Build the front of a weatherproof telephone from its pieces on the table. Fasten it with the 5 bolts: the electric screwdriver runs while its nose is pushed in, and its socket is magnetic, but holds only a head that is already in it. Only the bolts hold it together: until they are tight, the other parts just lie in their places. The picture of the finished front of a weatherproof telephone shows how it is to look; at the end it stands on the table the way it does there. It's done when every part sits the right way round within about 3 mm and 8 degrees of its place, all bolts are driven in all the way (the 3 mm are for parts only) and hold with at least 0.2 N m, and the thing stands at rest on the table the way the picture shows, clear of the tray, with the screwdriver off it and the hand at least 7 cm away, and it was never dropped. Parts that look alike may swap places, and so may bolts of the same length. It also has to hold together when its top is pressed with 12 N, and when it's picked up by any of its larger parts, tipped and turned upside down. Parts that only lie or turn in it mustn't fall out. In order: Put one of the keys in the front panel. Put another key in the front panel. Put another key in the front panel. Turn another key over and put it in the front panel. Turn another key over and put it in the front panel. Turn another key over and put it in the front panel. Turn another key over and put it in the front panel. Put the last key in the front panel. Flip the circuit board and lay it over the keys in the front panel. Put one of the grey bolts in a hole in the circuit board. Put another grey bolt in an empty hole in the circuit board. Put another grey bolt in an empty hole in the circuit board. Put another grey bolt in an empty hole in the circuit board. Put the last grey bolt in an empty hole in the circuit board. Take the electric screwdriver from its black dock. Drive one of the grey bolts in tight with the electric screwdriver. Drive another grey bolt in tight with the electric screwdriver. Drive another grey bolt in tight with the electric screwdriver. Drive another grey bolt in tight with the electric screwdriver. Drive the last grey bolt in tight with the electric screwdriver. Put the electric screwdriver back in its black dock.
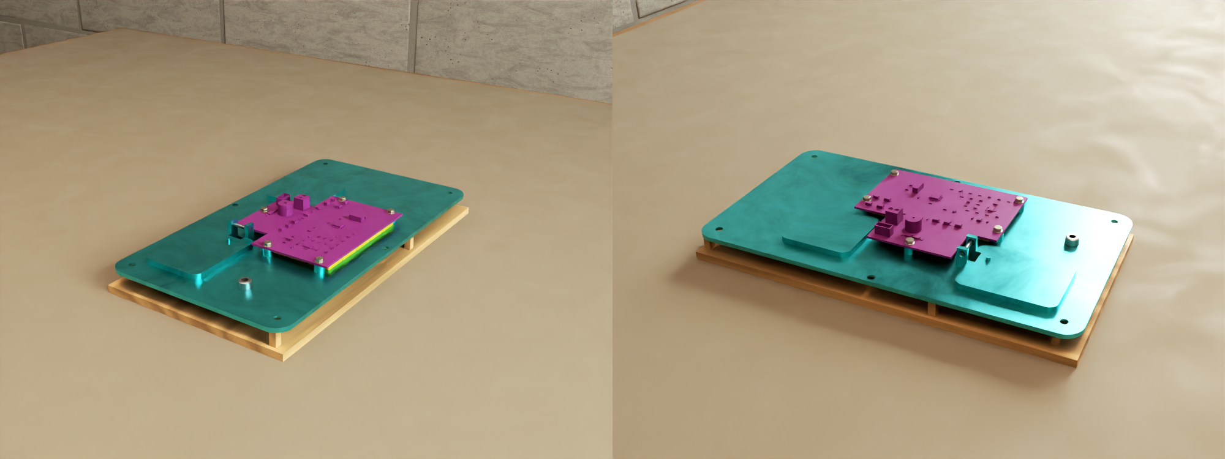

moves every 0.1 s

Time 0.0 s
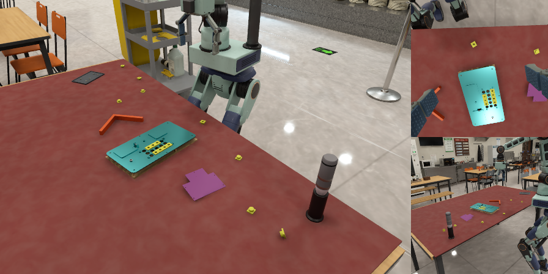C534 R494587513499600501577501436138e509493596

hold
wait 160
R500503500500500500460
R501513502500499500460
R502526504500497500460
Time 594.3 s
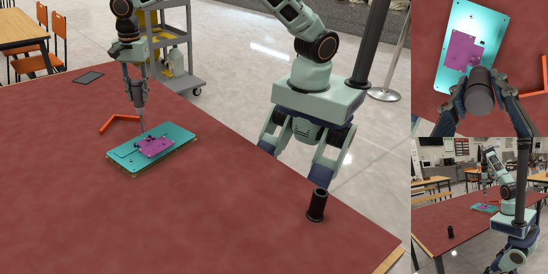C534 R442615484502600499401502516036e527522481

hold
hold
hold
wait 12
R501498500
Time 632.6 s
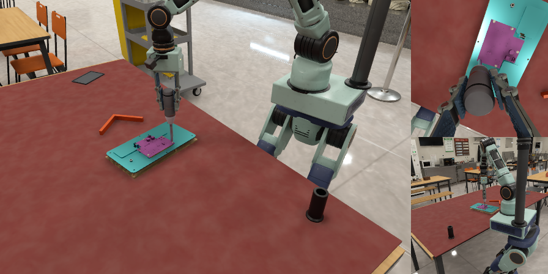C534 R468621478502600499401502514036e545509477

R500503500
hold
R500503500
hold
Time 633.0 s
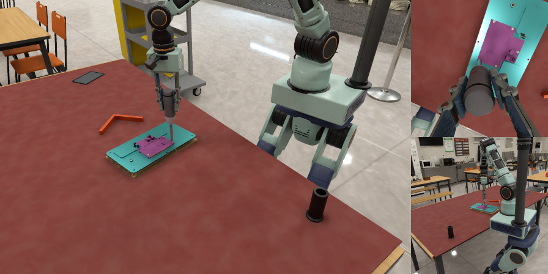C534 R468621478502600500401502514036e545509477

R500504500
hold
R499503500
hold
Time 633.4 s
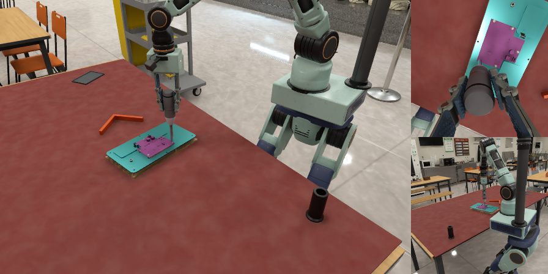C534 R468622478502600500401502514036e544509477

R500503500
hold
R500503500
R500504500
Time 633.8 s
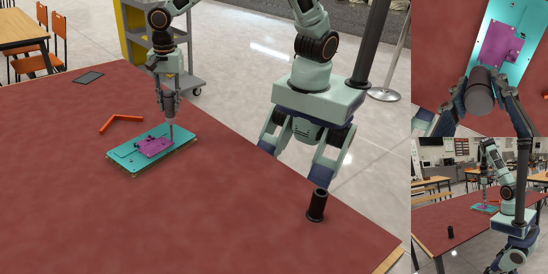C534 R468622478502600500401502514036e544509477

hold
hold
hold
R500504500
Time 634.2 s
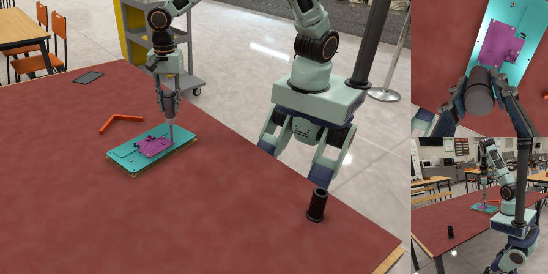C534 R468622478502600500401502514036e544509477

hold
hold
hold
R500504499
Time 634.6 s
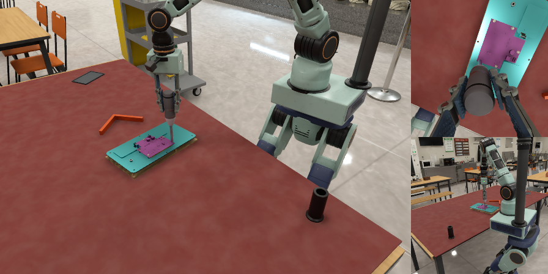C534 R468622478502600499401502514036e544509477

hold
hold
R500504500
hold
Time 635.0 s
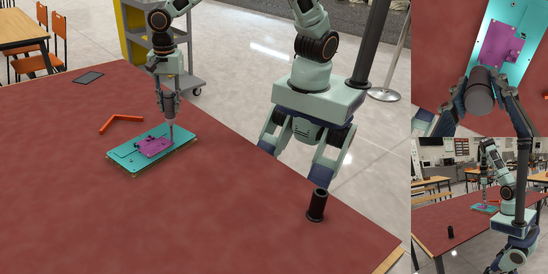C534 R468623478502600500401502514036e544509477

hold
hold
hold
R500504500
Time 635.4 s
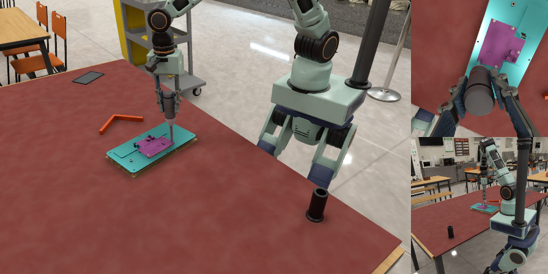C534 R468623478502600500401502514036e544509477

hold
hold
R500504499
hold
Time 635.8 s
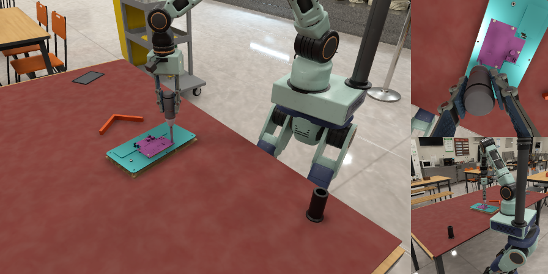C534 R468623478502600500401502514036e544509477

hold
R500504500
hold
hold
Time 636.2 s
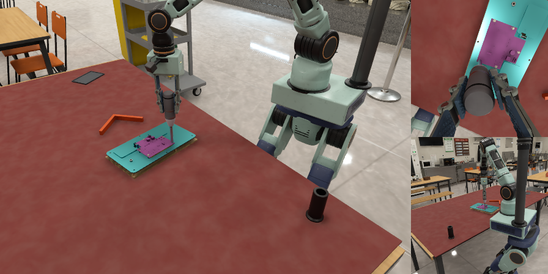C534 R468623478502600499401502514036e544509477

hold
R500505500
hold
hold
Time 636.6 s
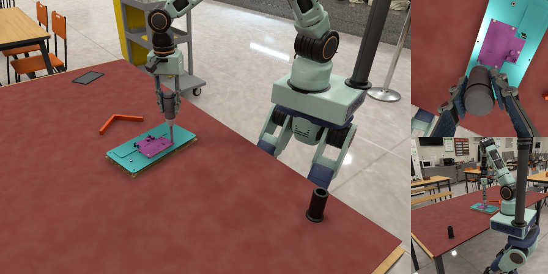C534 R468623478502600499401502514036e544509477

hold
hold
hold
Re499503494
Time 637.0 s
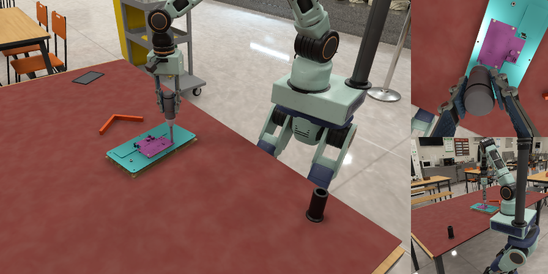C534 R468623478502600499401502514036e544509477

hold
R500504499
hold
hold
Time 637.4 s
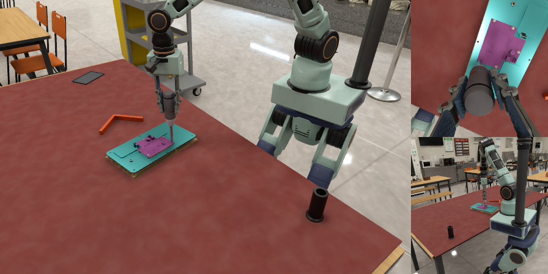C534 R468623478502600500401502515036e544510476

R500503500
R500500500
R500496500
R500493500
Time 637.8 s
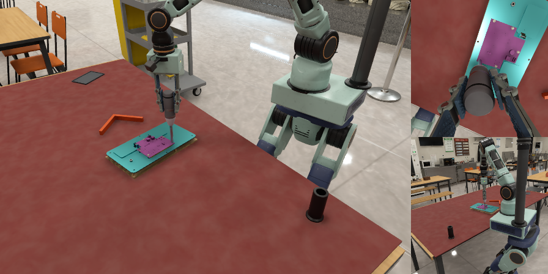C534 R468622478502600500401502515036e544509476

R500490500
R499484500
R499486500
R500493500
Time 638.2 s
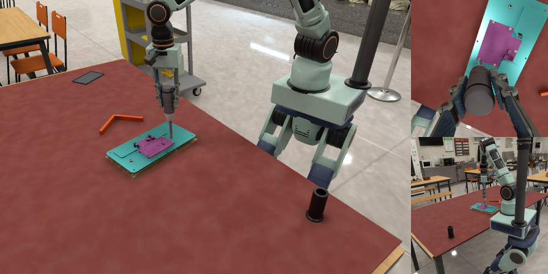C534 R467617478502600500401502514036e546508477

hold
hold
R500499500
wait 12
R496498498
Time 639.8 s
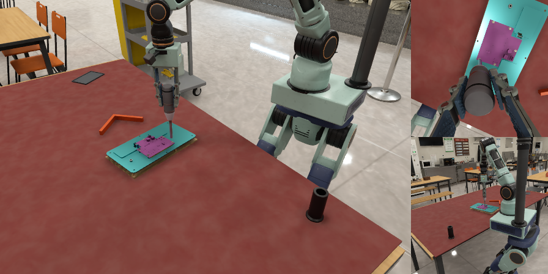C534 R467617478502600500401502514036e546508477

R486497494
R476496489
R467495485
R462494485
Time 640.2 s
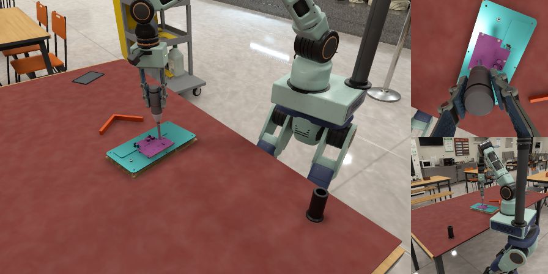C534 R455615473503600500401503515036e539514474

R460494486
R464495487
R473498489
R483500493
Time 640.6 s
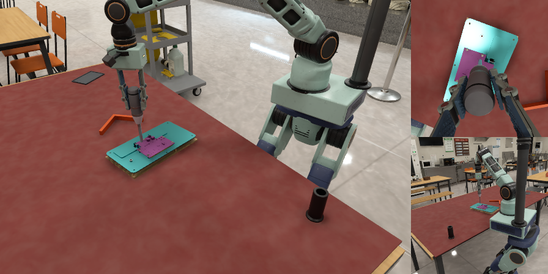C534 R442615468503600500401503515036e528525473

R492500497
hold
hold
hold
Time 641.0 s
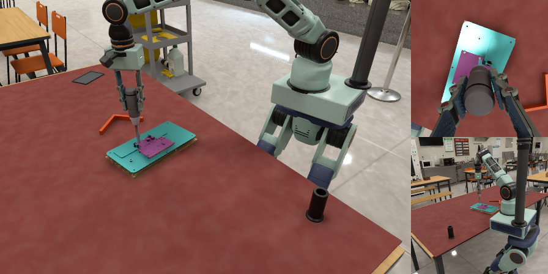C534 R440615467502600500401502515036e527526473

hold
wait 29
R500499502499500499500
R497500506497500498500
R494501510494500497500
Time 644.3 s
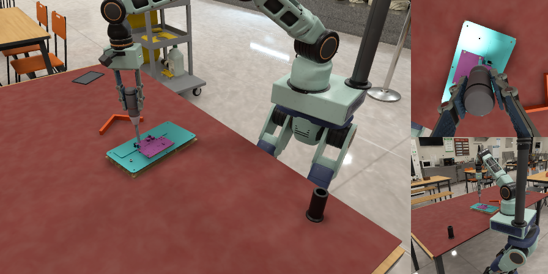C534 R440615469504600497401504514036e525527474

R492501513492500496500
R492501515491500494500
R492501515491500494500
R493502514492500495500
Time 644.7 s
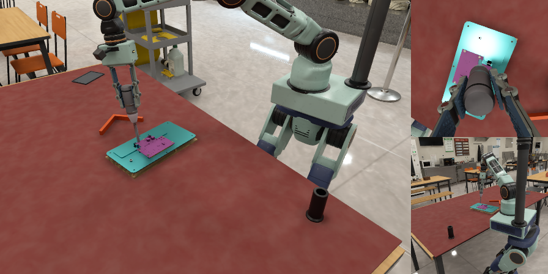C534 R436616475513598484402515513036e517534484

R495501511493500497500
R496501507495500498500
R498500503498500499500
hold
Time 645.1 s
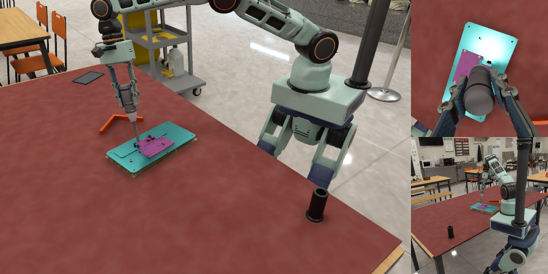C534 R435617478515596478402518512036e513538490

hold
hold
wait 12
R500500499
R501502497
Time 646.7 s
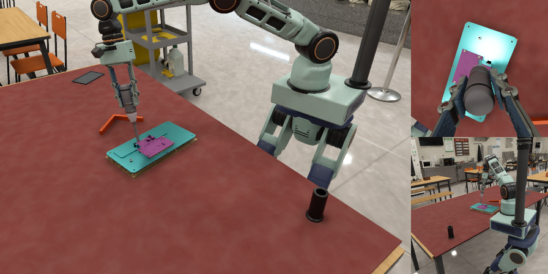C534 R435617478515596478402518512036e513538489

R501503496
R500503497
R500503498
R501503498
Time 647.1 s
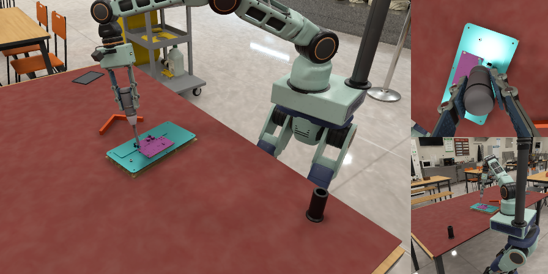C534 R435619476515596478402518512036e513539489

R501503497
R501503497
R501503498
R500503499
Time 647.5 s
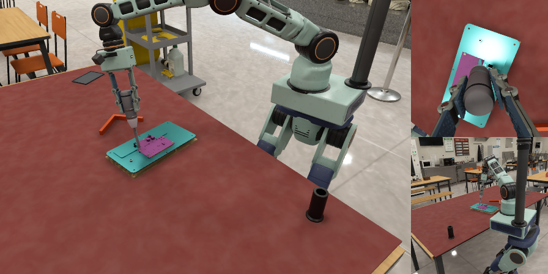C534 R435621475515596478402518512036e513539488

R500503499
R500503499
R501502499
R500499500
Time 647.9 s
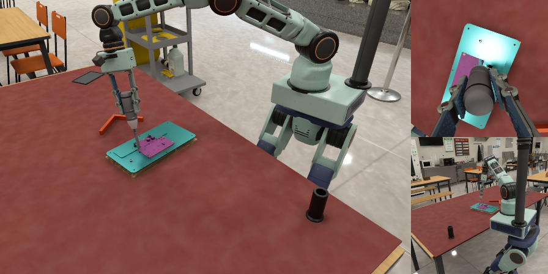C534 R435622475515596478402518512036e513539487

hold
hold
hold
hold
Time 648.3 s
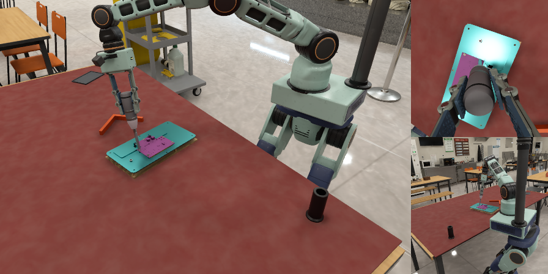C534 R435622475515596478402518512036e513539488

hold
hold
hold
hold
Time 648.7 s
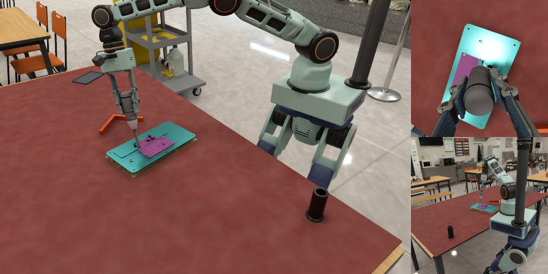C534 R435622475515596478402518512036e513539488

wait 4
R500499501
hold
hold
hold
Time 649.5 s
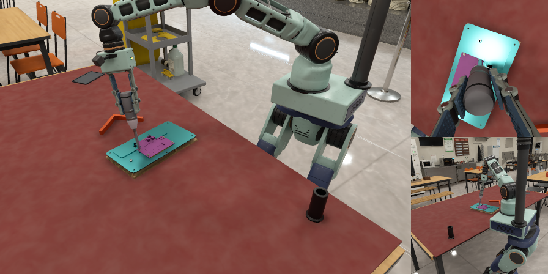C534 R435622475515596478402518512036e513539488

R499499499
hold
R500499500
R502499500
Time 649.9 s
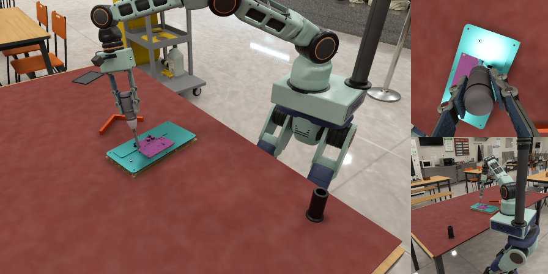C534 R435622475515596478402518512036e512540488

hold
R501498500
R501498501
R501499501
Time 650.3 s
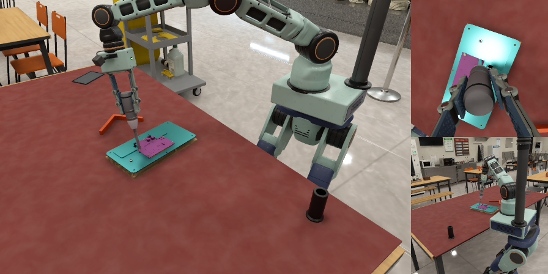C534 R435622475515596478402518512036e513539487

R500500500
R500501499
R500501499
hold
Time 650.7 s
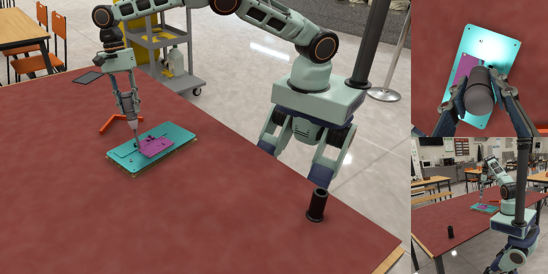C534 R435622475515596478402518512036e513539487

R500502500
hold
R500499500
hold
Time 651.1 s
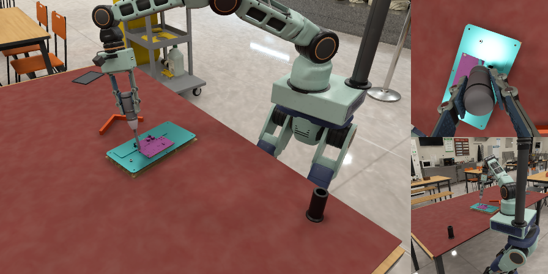C534 R435622475515596478402518512036e513539488

R500499500
hold
hold
hold
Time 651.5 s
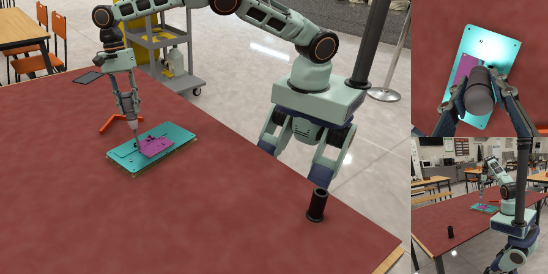C534 R435622475515596478402518512036e513539488

hold
hold
hold
hold
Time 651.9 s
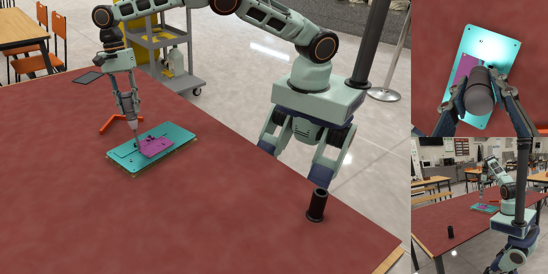C534 R435622475515596478402518512036e513539488

R501499499501500500500
R502499497503500502500
R505498494506500503500
R506498491508500504500
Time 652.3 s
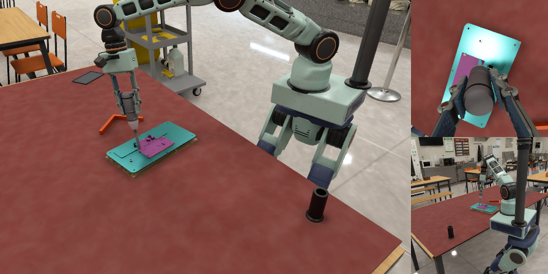C534 R437622473512598484402514513036e515536484

R507498490508500505500
R508498489508500505500
R507497490508500505500
R506498491506500503500
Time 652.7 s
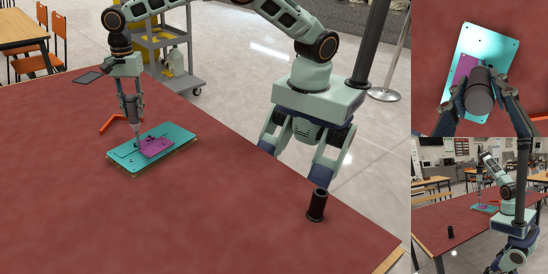C534 R440621468504600496401505514036e523530475

R504498494504500502500
R503498496502500501500
R502499498501500500500
hold
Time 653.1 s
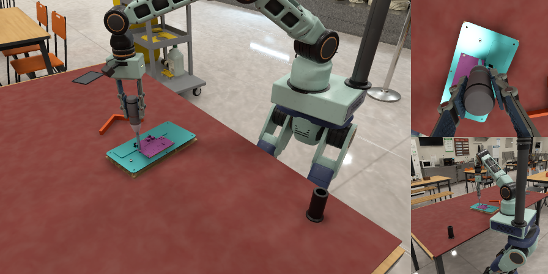C534 R441621467502600499401502515036e526528472

R501499499
hold
hold
hold
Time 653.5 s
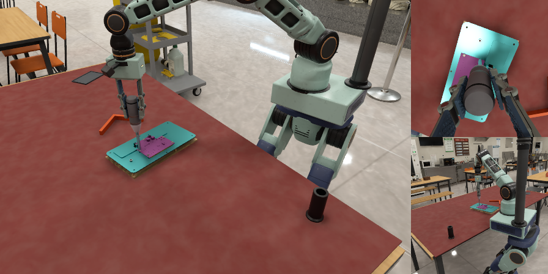C534 R441621466502600499401502515036e526528472

hold
hold
R501500500
R501502500
R501505500
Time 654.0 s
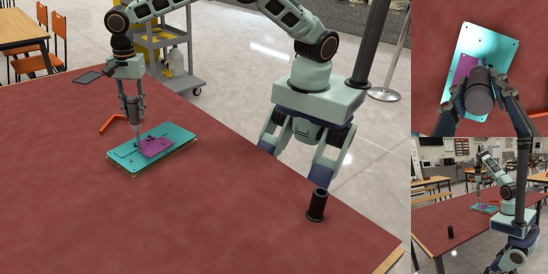C534 R441621467502600499401502515036e526528472

R501506499500500499500
hold
hold
R501505500
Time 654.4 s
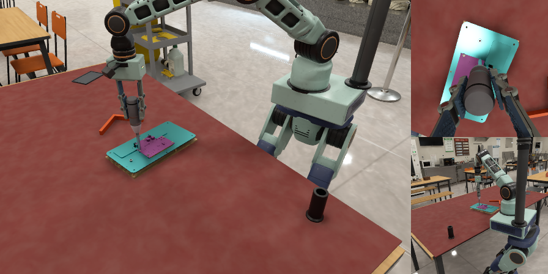C534 R441622466501600500401502515036e526528471

hold
R501505500
hold
R501505500
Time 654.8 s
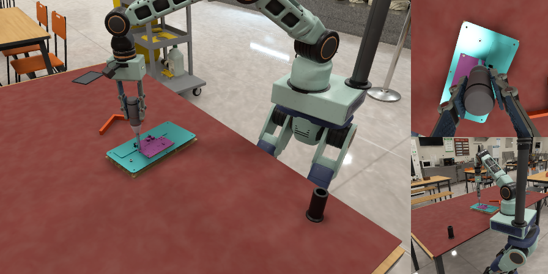C534 R441622466501600500401501514036e526528471

hold
R501506500
hold
hold
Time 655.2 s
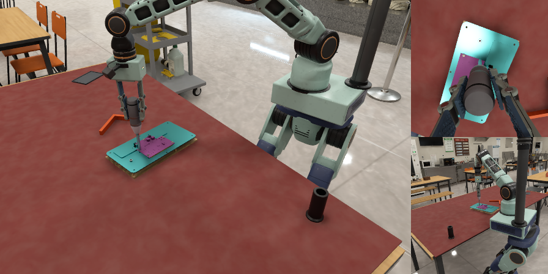C534 R441623466501600499401501514036e526529471

hold
hold
hold
R500506500
